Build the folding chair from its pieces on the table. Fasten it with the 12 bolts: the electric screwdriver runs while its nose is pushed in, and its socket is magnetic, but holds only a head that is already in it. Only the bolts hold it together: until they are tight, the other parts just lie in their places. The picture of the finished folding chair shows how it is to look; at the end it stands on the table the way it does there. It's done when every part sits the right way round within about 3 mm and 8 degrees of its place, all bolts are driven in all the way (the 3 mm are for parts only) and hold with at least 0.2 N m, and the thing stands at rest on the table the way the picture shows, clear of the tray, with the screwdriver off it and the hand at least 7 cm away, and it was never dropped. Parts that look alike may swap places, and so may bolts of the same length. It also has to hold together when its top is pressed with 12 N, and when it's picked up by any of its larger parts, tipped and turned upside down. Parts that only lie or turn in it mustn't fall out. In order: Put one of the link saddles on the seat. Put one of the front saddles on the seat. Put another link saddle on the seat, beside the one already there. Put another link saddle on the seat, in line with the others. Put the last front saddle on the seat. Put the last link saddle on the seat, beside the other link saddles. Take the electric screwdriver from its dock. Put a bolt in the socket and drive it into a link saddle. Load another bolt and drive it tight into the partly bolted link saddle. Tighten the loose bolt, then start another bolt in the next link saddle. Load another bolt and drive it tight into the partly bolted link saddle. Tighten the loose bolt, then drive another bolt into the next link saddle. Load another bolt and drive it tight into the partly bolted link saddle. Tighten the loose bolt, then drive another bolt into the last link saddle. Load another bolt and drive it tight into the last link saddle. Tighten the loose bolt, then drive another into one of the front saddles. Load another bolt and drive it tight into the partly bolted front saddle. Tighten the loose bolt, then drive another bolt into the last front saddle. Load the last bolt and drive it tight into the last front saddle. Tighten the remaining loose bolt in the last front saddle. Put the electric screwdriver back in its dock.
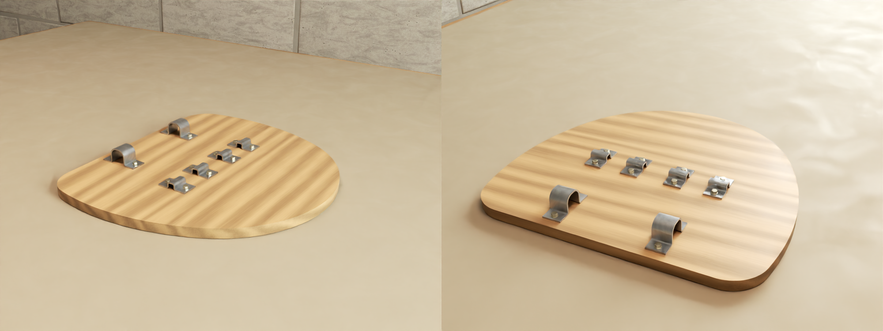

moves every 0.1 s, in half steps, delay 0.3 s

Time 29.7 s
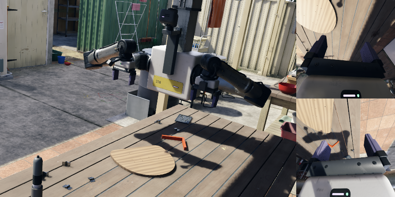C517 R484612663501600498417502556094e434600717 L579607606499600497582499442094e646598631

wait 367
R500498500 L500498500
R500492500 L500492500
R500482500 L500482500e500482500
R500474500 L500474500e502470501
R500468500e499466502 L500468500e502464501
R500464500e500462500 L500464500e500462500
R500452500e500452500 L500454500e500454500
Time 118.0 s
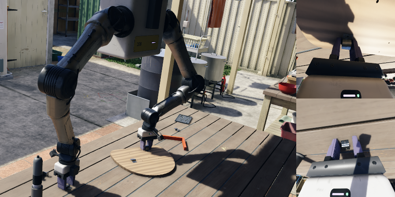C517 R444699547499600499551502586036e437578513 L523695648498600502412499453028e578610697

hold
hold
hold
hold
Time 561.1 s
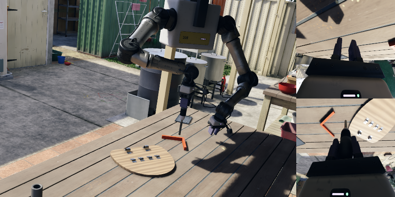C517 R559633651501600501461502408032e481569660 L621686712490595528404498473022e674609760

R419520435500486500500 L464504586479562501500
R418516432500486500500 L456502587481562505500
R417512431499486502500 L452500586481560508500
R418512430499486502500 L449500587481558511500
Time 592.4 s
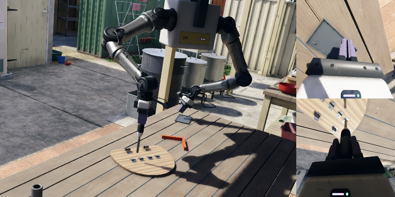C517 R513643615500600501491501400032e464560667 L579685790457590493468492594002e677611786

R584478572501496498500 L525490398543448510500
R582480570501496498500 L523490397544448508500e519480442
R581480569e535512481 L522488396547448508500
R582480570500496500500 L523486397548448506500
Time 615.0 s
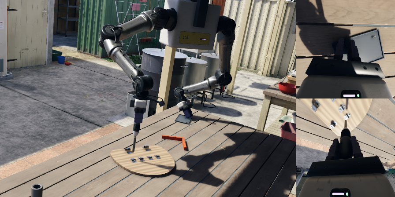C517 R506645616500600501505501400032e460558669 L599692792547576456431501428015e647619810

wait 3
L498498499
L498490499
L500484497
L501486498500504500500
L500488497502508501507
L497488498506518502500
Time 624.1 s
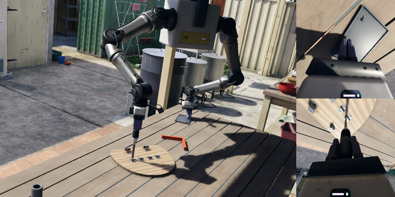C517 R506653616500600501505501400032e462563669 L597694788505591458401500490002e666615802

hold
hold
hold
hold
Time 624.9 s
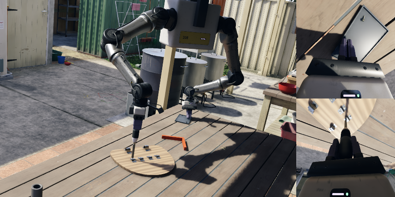C517 R506653616500600501505501400032e462563669 L597694788505590457401501490002e666615802

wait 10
R500498497
hold
R498498499
R498498499
hold
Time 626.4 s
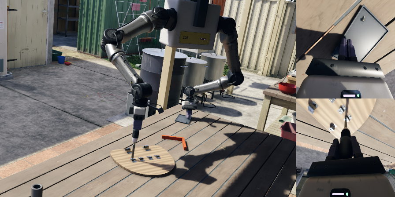C517 R506653616500600501505501400032e463563669 L597694788505590457401501490002e666615802

hold
hold
hold
hold
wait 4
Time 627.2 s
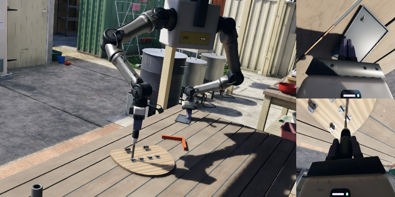C517 R506654616500600501505501400032e463563669 L597694788505590457401501490002e666615802

hold
R498498499
hold
R498500499
R500504500
R500506500
R500506500
R498508499
R500510500
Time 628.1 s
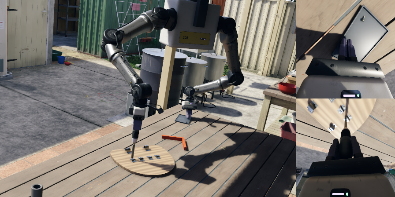C517 R505654616500600501505501400032e463563669 L597694788505590457401501490002e666615802

hold
R500508503
R499508502
R499508502
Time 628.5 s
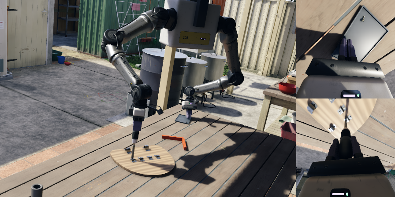C517 R505655616500600502505502400032e463564669 L597694788505590457401501490002e666615802

hold
hold
hold
hold
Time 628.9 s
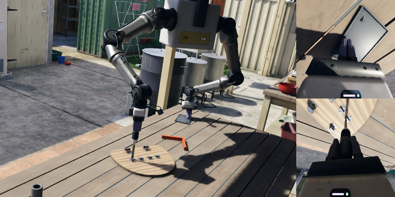C517 R505655616500600502505502400032e463564669 L597694788505590457401501490002e666615802

R499508502
hold
hold
hold
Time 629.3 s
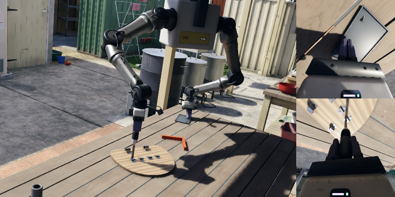C517 R505655616500600502505502400032e463564669 L597694788505590457401501490002e666615802

hold
hold
R499508502
hold
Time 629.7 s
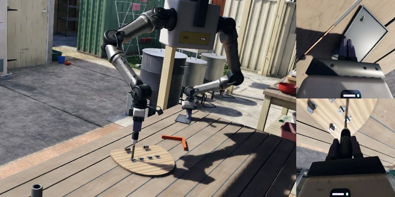C517 R505655616500600502505502400032e463564669 L597694788505590457401501490002e666615802

R499508502
R499510502
hold
hold
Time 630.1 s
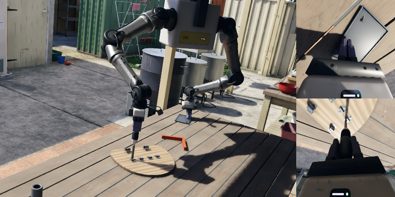C517 R505656616500600502505502400032e463564669 L597694788505590457401501490002e666615802

hold
hold
hold
R499508502
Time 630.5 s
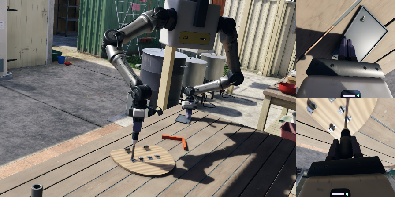C517 R505656616500600502505502400032e464564669 L597694788505590457401501490002e666615802

hold
hold
hold
hold
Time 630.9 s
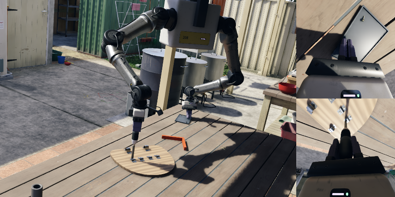C517 R505656616500600502505502400032e464564669 L597694788505590457401501490002e666615802

hold
hold
hold
R499506502
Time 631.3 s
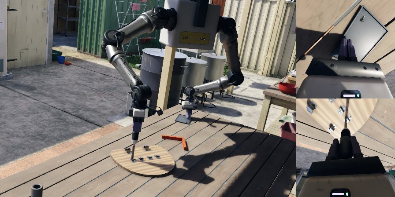C517 R505656616500600502506502400032e464564669 L597694788505590457401501490002e666615802

R499480502 L502500501
R500450500e482470501 L502496501
R503452492 L499488502
R510474480 L498480499
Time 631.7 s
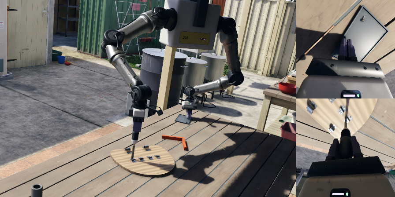C517 R505656616500600502505502400032e463563669 L597694788505590457401501490002e666615802

R517500475 L501474498
R518514473 L504472498
R510518480 L501478498
R502518491 L501486498
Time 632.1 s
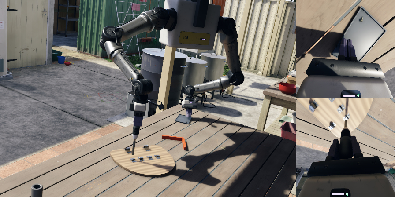C517 R506648614500600501505501400032e463561667 L597691788505590457401501490002e667614803

R498512499 L500492500
hold
L498500499
hold
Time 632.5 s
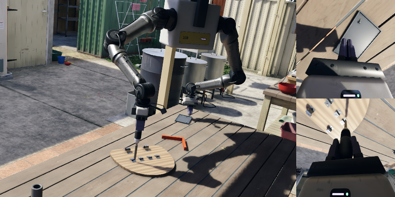C517 R508652610500600501505501400032e467564666 L597687788505590457401501490002e669613804

hold
hold
hold
hold
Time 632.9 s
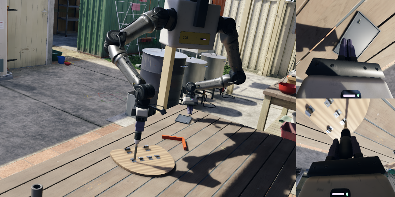C517 R508653610500600501505501400032e467564666 L597686788505590457401501490002e669613804

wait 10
R500502500
R502506501
R502506501
R500506500
R498504499
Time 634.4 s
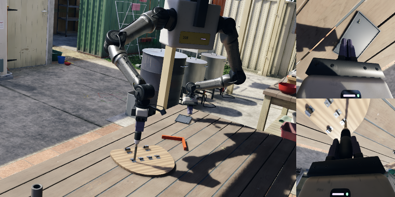C517 R508654611500600501505501400032e467564666 L597686788505590457401501490002e669613804

R497508500
R499510502
R499512502
R500512503
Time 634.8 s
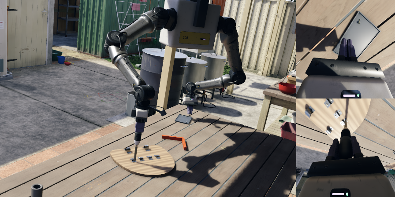C517 R509654610500600502505502400032e468565666 L597686788505590457401501490002e669613804

R500510503
hold
hold
R500510503
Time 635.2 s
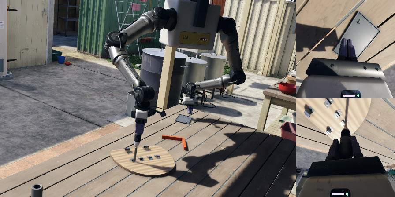C517 R509655611500600502505502400032e468565666 L597686788505590457401501490002e669613804

hold
L502500501
hold
hold
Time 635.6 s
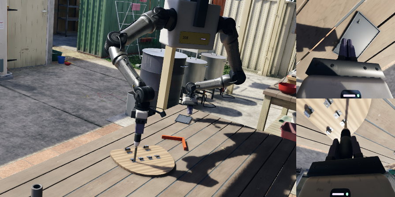C517 R509656611500600502505502400032e468565666 L597686788505590457401501490002e669613804

R500508500
hold
hold
hold
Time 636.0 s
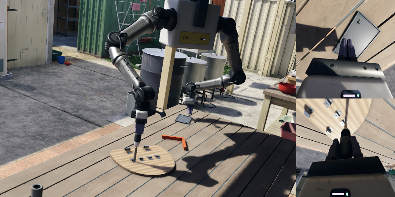C517 R508656610500600502505502400032e468565666 L597686788505590457401501490002e669613804

hold
hold
R500508503
hold
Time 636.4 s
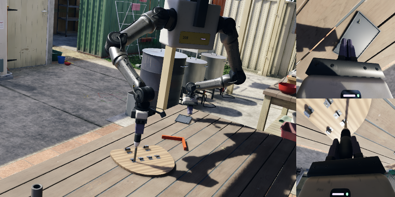C517 R509656610500600502505502400032e468566666 L597686788505590457401501490002e669613804

hold
hold
R499508502
hold
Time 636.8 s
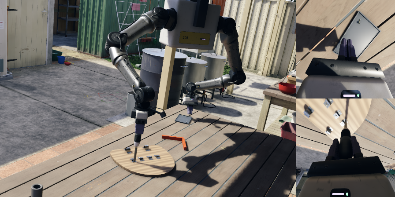C517 R509656610500600502505502400032e468566666 L597686788505590457401501490002e669613804

R500508503
hold
hold
hold
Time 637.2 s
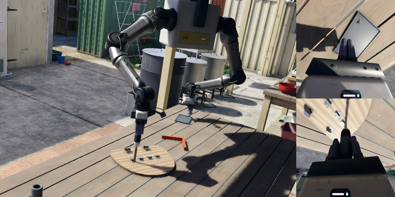C517 R508656610500600502506502400032e468566666 L597686788505590457401501490002e669613804

R500496503
R499462502
R500436500
R500436497
